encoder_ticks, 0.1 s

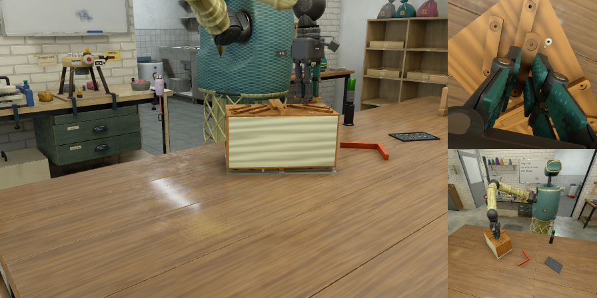R joints 131 51 36 97 -67 -67 -158, 765 -413 222, 3 1 -100, 14 -99 -1, 15. Torso joints 620. Base. Camera 1552 -1231 387, -79 54 -29, 56 83 -1
3541,2627,2457,3155,1288,1283,250,15,620,0,0,2048

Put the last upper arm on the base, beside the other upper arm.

3528,2627,2453,3122,1298,1266,195,0,620,0,0,2048
